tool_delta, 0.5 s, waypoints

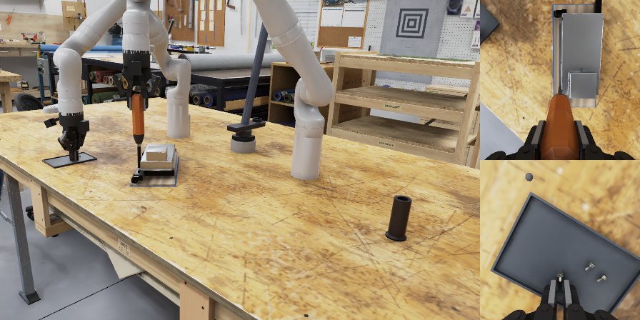R -542 413 1261, -1 100 0, 21 0 98, 6. L -290 204 1141, -1 100 0, 99 1 11, 32. Camera 1203, 1 31 95, 100 -5 0

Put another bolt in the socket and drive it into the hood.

R503501501500500500502 L500501505500500500468
